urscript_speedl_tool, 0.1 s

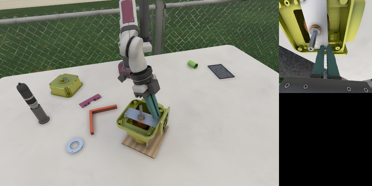R 42 413 362, 29 94 -19, 58 -2 82, 6. Camera 561, -2 65 76, 100 4 0

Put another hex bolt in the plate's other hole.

speedl(in_tool([-0.001, -0.005, 0.005, 0.00, 0.00, 0.00]), a=5)
rq_move(255)
